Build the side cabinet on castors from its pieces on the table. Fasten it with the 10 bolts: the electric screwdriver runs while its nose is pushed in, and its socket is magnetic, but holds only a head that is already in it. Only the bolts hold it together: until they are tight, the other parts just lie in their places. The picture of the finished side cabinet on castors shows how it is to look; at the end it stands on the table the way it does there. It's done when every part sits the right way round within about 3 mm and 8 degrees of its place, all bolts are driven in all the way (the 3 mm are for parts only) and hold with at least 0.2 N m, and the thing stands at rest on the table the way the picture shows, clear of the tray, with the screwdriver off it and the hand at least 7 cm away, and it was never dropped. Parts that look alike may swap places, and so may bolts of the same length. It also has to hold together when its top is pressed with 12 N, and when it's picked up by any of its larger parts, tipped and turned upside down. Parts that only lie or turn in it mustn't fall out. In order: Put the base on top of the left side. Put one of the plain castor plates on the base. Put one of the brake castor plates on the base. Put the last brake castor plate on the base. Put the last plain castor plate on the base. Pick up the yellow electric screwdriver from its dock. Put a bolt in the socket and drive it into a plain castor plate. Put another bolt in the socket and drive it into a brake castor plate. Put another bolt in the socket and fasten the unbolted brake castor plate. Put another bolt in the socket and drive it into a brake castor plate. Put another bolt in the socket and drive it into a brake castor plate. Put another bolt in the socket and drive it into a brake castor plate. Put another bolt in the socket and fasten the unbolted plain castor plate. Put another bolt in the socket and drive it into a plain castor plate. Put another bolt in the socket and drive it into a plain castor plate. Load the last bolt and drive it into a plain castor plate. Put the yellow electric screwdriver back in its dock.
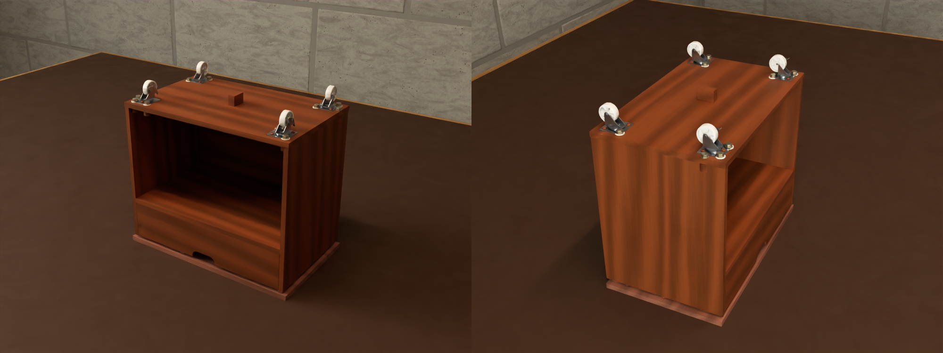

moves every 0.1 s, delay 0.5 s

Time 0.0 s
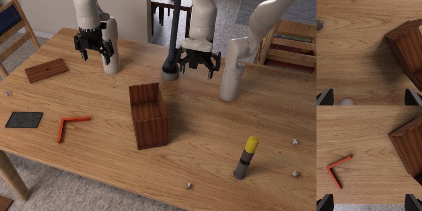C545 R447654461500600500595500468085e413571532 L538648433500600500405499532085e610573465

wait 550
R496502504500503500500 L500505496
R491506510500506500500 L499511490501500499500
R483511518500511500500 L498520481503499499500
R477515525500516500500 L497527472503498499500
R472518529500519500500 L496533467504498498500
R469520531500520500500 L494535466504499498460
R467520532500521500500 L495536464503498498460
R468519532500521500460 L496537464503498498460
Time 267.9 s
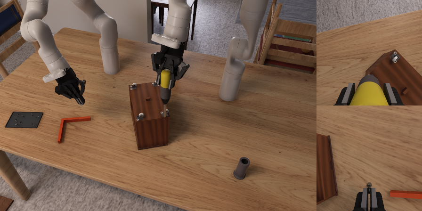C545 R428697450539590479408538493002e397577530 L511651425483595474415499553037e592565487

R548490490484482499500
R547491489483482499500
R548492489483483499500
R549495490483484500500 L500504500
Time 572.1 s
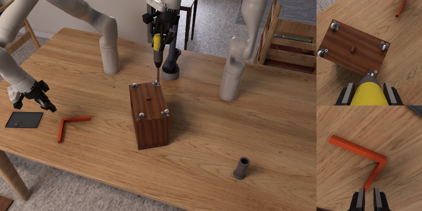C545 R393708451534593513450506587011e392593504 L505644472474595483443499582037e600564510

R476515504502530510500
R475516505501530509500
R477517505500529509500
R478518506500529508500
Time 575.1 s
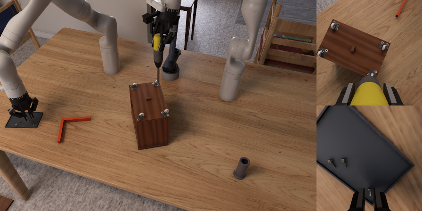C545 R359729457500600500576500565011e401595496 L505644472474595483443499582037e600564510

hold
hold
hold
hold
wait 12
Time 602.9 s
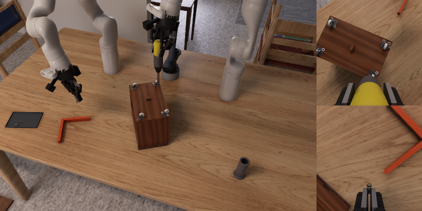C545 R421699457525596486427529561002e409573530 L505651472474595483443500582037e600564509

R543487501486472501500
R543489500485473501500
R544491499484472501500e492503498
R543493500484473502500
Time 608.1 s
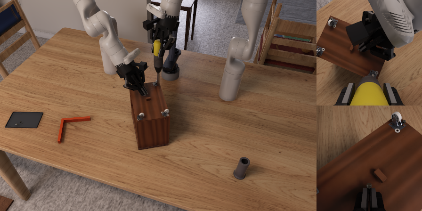C545 R491690457551582472452500412002e408576523 L505651472474595482443500582037e600564509

hold
hold
hold
hold
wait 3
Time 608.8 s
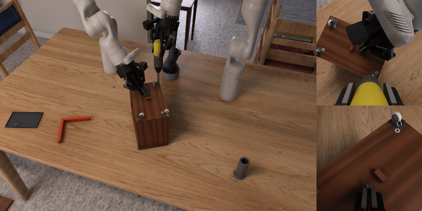C545 R491690457551582472452500412002e408576523 L505651472474595482443500582037e600564509

hold
hold
hold
hold
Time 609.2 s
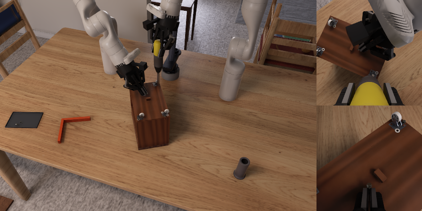C545 R491690457551582472452500412002e408575523 L505651472474595482443500582037e600564509

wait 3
L500503500
L500501500
L501498500
L501494501
L501488500
L500479499501500500500
R499501500 L499471496502498501500
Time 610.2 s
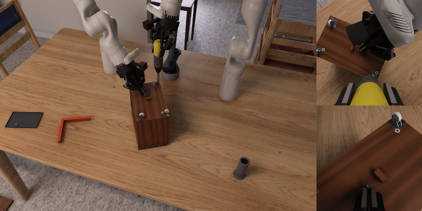C545 R491690457551582472452500412002e408575523 L505651472474595482443500582037e600564509

R499499500 L499467491502496503500
R499495498499501498500 L498464484503494504500
R499489495496503495500 L498464477505492505500
R497488492494504491500 L498466469506491505500
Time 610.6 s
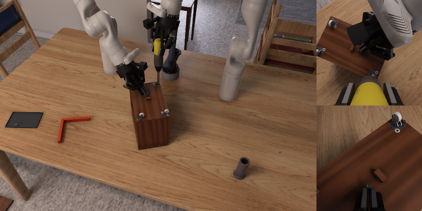C545 R491690457551582472452500412002e408575523 L505649472474595483443500582037e600564510

R496487487491505487500 L497470462506491506500
R495489483490506485500 L497479456506492505500
R495490480489507484500 L497489454506492505500
R494492479489506484500 L498500455506491505500
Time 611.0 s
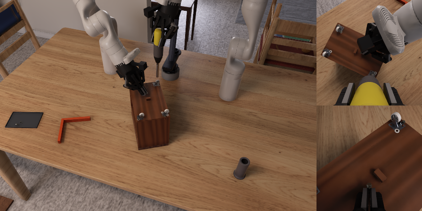C545 R490689457551581471452500413002e407576524 L505635469472595484439495579037e600564511

R494494480490506485500 L497509457506491506500e497503471
R495496485492505488500 L496518462507492505500
R497497491495503492500 L496524469506493505500
R498499495497501496500 L496522480504495504500
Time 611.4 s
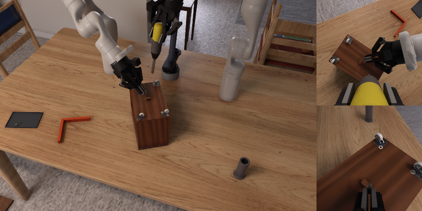C545 R489684452561567459445499416002e392582524 L504623453466593489430483570037e597564502

L496514489503496502500
L498506495
L499502499
L500499500500500501500
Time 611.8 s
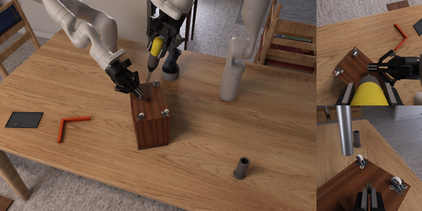C545 R487681444569547445438500422002e372601517 L503627435460591493424471558037e596565489

L500498501
hold
hold
hold
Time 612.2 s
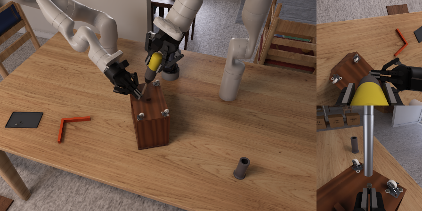C545 R486681443570543443437500422002e369605515 L502634428457590496422466552037e595566484

hold
hold
hold
hold
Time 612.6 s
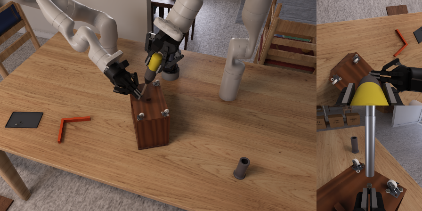C545 R487681443570543443437500422002e369605515 L501634428457590495422465552037e595566484

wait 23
R501499500
R501499499
R501498499
R500498499
R500497499
R500496498
R501496499
R501496499
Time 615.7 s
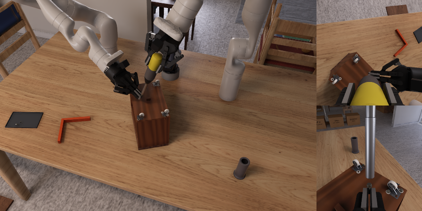C545 R487681442570543443437500422002e369605515 L501634428457590495422465552037e595566484

R502496499
R502496499
R502495499
R501494499
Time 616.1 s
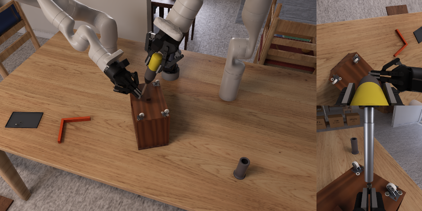C545 R487680442570543443437500422002e370604516 L501634428457590495422465552037e595566484

R501494498
R502494498
R502494498
R502495499
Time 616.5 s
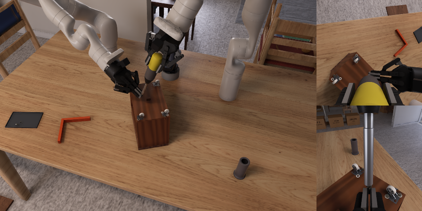C545 R488678442570544444437500422002e371603516 L502634428457590495422465552037e595566484

R501496499
R501497499
R500499499
R500500500
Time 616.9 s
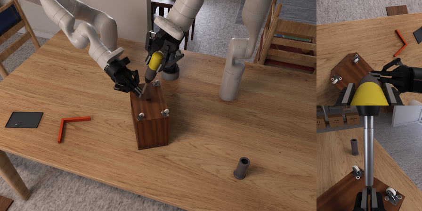C545 R488677441570544444437500422003e372601517 L502633428457590495422465552037e595566484

R500501500
R499501500
hold
R500500500
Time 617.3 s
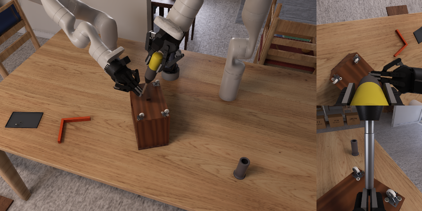C545 R488676441570544444437500422002e372600518 L502633428457590495422465552037e595566484

hold
hold
hold
hold
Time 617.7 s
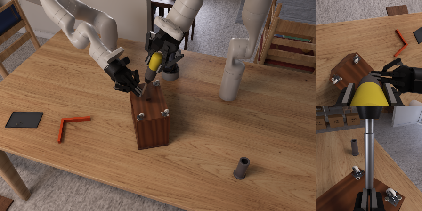C545 R488677441570544444437500422002e372601517 L502634428457590495422465552037e595566484

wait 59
R500500499500500499511
hold
hold
hold
R500499502
R498499503
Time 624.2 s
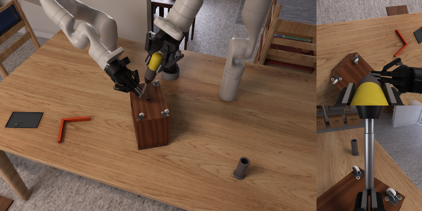C545 R488677441570543444437500422002e371602517 L502634428457590495422465552037e595566484

R494499506
R487499511
R480499515502501500500 L499498500
R472500516506502500500 L493498501499501500500
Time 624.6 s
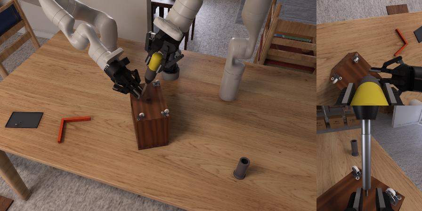C545 R488677441570543444437500422017e371602517 L502634429457590496422465552037e595566484

R465502515510504500500 L485499504498503499500
R458507512514506500500 L474499509496505497500
R454510510517507500500 L467499515494507496500
R452513509518508500500 L467498524494508496500
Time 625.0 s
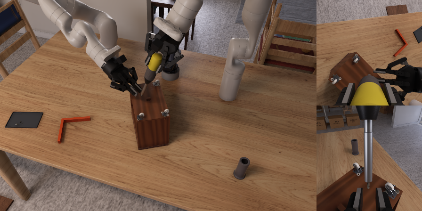C545 R484676445570543443437501422017e368602521 L501634429457590496422465552037e595566484

R452514508518509501503 L473499533494509497500
R451516506517510501500 L486500541494509496500
R450517505517510502500 L499501545493509496500
R449518506517511502500 L510501545494509496500
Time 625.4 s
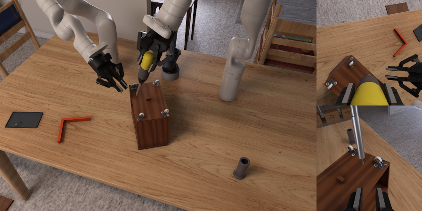C545 R470677450567551446433510427017e364599539 L495635430459591494423469556037e592567480

R450517505517512502500 L516503544495510495500
R449518505516512503500 L522504542495510495500
R449518505516512503500 L525504541495509495500
R448518504515513504500 L525507535495508495500
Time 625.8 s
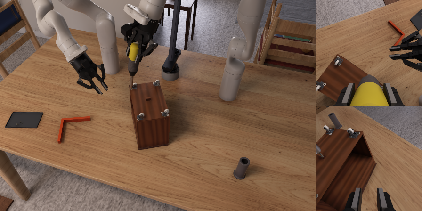C545 R447684453558566453422528444020e367594551 L484635446465593490430481569037e585568480

R449519503515513504500 L522510527496506496500
R450520503515513504500 L514512517498504497500
R451521503514514505500 L507511508
R451521503513514506500 L503509501
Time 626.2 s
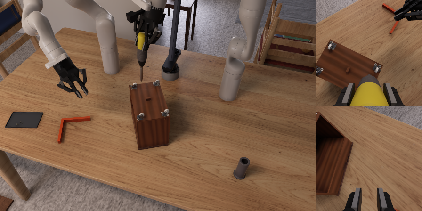C545 R425692456549578461414537466020e374588553 L491637465470594487440492580037e591565492

R451520503513514506500 L501504500
R451520503513515506500 L500500500
R452521502512515507500
R452522501511515507500 L500499500500501500500
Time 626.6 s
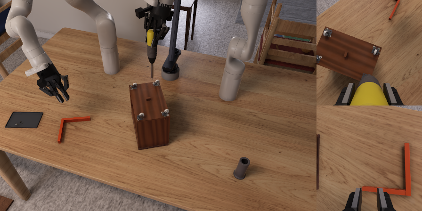C545 R403700457538588470408537491020e377586547 L499642475473595484447499585037e597564503

R453523501510515508500
R453524501510516508500
R455525501510516508500e496516471
R458527502509515509500
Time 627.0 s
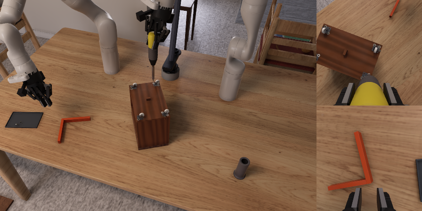C545 R382709458525595480406529518020e378587537 L499644475474595484446499584037e598564504

R464527502508513508500
R474521501506510507500
R485514500503506505500
R494506498501503503500
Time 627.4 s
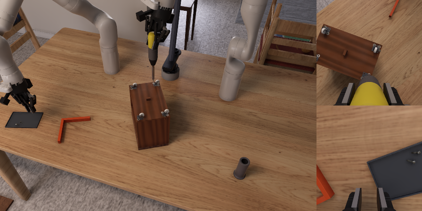C545 R362719458512599490411515543020e378592526 L499644475473595484447499585037e598564504

hold
R501500499
hold
hold
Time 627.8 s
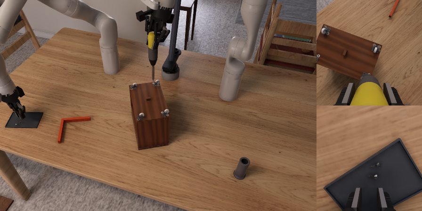C545 R348729459502600500419502559020e376599515 L499644475473595484447499585037e598564504

hold
hold
hold
hold
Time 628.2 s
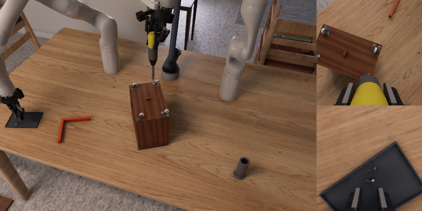C545 R347729459500600500420500560020e376600513 L499644475473595485447499585037e598564504

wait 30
R500501500 L500499500
R500504500 L500500500
R500507501 L501502500
R501511501 L501505500
R500512500 L500506500
R500511500 L500505500
R500507500 L500504501
R501505500 L500502501
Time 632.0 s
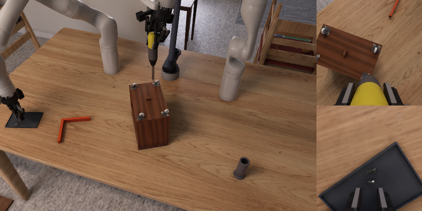C545 R347730459500600500420500560020e376600512 L499645475473595485447499585037e598564504

R500504500 L500500500
R500502500
hold
L500499500
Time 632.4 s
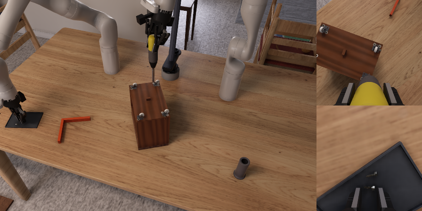C545 R347735459500600500420500560020e375602511 L499648475474595485447499585037e597564503

R500501501500500500490
hold
hold
hold
R500501500500500500494
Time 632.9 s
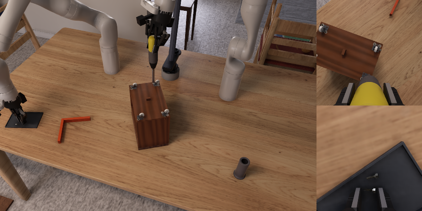C545 R348736459500600500420500560020e375603510 L499648475473595485447499585037e597564503

R500501500500500500494
hold
hold
hold
hold
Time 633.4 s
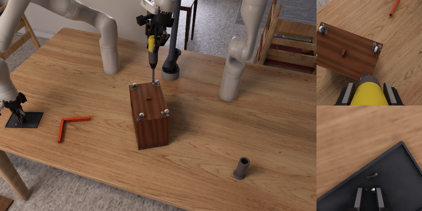C545 R348736459500600500420500560015e375603510 L499648475473595485447499585037e597564503

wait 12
R501500500
R501499500
R501497500 L501500500
R501495501 L501501500
R501495503 L501502500
R502498504 L500502500
R502501504 L501503500
R501503502
R500504501 L501503500
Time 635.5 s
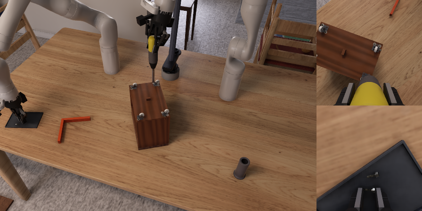C545 R348736459500600500420500560014e375602510 L500648475473595485447499585037e597564503

L501503500
R500502500 L501504500
hold
L501504500
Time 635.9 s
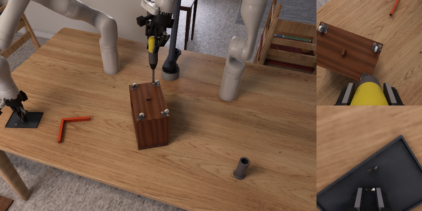C545 R349735461500600500420500560014e376601512 L500649475473595485447499585037e597564503

hold
L500504500
hold
hold
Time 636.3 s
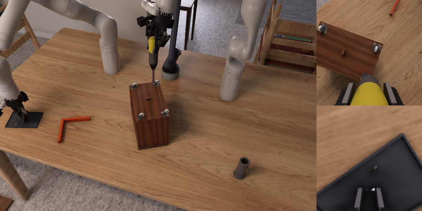C545 R349736461500600500420500560014e375602511 L500649475473595484447499585037e598564504

hold
hold
hold
hold
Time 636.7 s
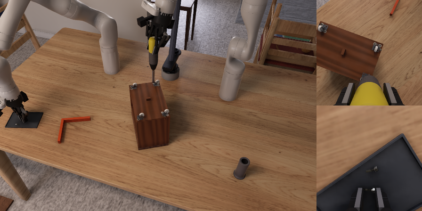C545 R349736461500600500420500560014e375602511 L500650475473595484447499585037e598564504

hold
hold
hold
hold
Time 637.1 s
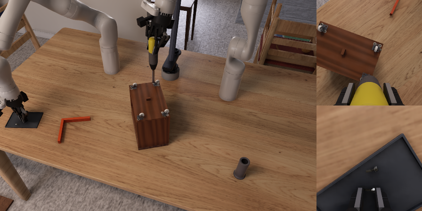C545 R349736461500600500420500560014e375602511 L500650475473595485447499585037e598564504

hold
hold
hold
hold
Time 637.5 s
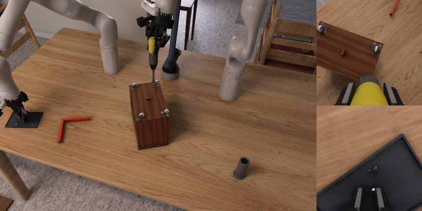C545 R349736461500600500420500560014e375602511 L500650475473595484447499585037e598564504

hold
hold
hold
hold
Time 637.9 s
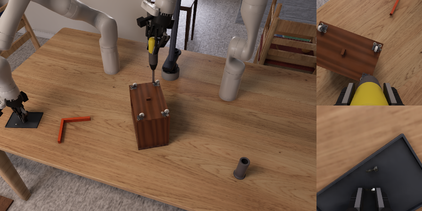C545 R349736461500600500420500560014e375602511 L500650475473595484447499585037e598564504

hold
hold
hold
hold
